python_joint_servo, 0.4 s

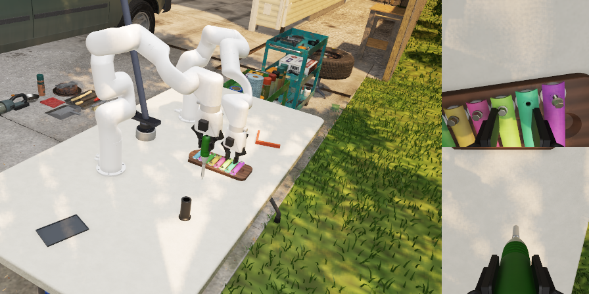R joints -7 -11 15 125 6 66 -87, 468 -256 250, -1 5 -100, 100 4 0, 35. L joints 17 24 19 119 -13 39 128, 470 32 47, -1 1 -100, 99 -12 -1, 37. Camera 1058 -1475 1010, -35 80 -49, 88 46 12
right.servo_j([-0.129, -0.198, 0.267, 2.181, 0.108, 1.159, -1.521])
right.gripper.move(0.035)
left.servo_j([0.302, 0.420, 0.338, 2.080, -0.219, 0.681, 2.228])
left.gripper.move(0.037)

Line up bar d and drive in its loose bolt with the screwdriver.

right.servo_j([-0.129, -0.198, 0.267, 2.179, 0.108, 1.162, -1.521])
right.gripper.move(0.026)
left.servo_j([0.303, 0.428, 0.331, 2.091, -0.227, 0.651, 2.233])
left.gripper.move(0.034)
